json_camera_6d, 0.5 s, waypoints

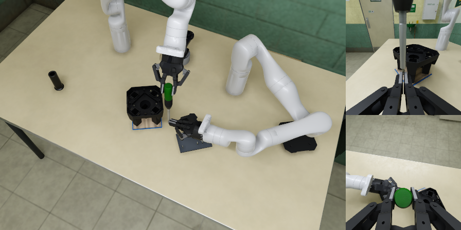R -15 -98 1072, -14 88 46, -97 -22 14, 31. L 6 34 1262, -88 -25 41, 44 -77 47, 2. Camera 1987, 1 -52 -85
{"right": {"position": [-0.015, -0.098, 1.072], "rotation": [-0.222, 0.427, -0.876, -0.965, -0.223, 0.136], "gripper": 0.031}, "left": {"position": [0.006, 0.034, 1.262], "rotation": [-0.198, -0.592, -0.781, 0.437, -0.767, 0.470], "gripper": 0.002}}

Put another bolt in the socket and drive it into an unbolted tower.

{"right": {"position": [-0.015, -0.099, 1.071], "rotation": [-0.222, 0.427, -0.877, -0.965, -0.223, 0.136], "gripper": 0.000}, "left": {"position": [0.004, 0.032, 1.259], "rotation": [-0.198, -0.591, -0.782, 0.437, -0.767, 0.470], "gripper": 0.000}}
